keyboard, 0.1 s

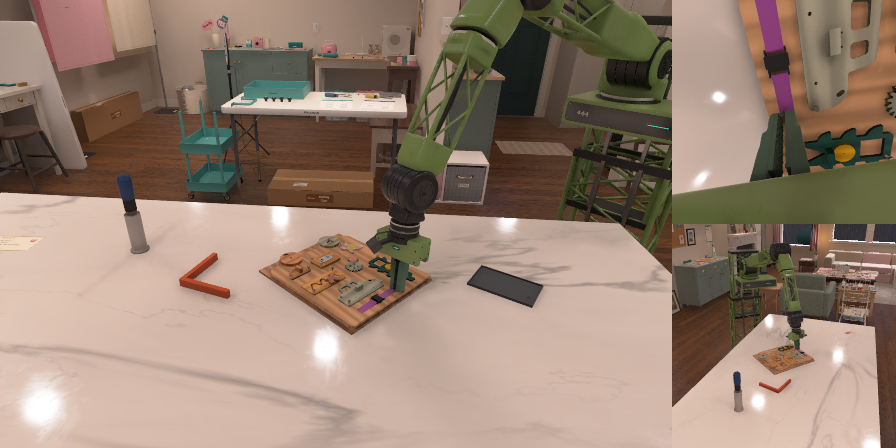R 138 579 803, -6 99 -12, -74 3 67, 6. Base. Camera 593, 0 45 89, 100 0 0

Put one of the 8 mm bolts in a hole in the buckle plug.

> z14
